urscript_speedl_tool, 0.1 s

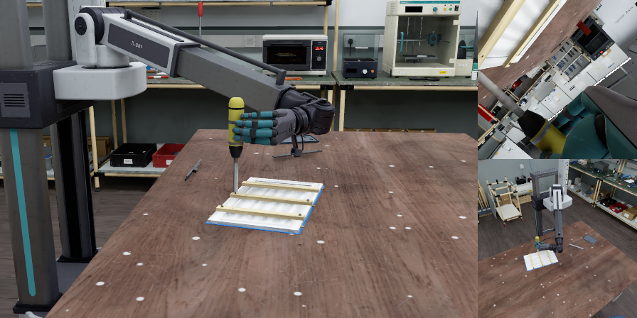R -2 248 1142, -100 -3 -4, 4 5 -100, 27, tips 15 22 122, 21 65 123, 3 64 123, -13 64 119, -28 59 108. Base. Camera 1165, 0 26 97, 100 0 0

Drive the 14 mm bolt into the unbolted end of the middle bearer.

speedl(in_tool([0.002, 0.004, 0.002, 0.00, 0.00, 0.00]), a=5)
rq_move(221)
set_thumb([0.000, 0.000, 0.000])
set_index([0.000, 0.000, 0.000])
set_middle([0.000, 0.000, 0.000])
set_ring([0.000, 0.000, 0.000])
set_little([0.000, 0.000, 0.000])
set_base([0.000, 0.000, 0.00])
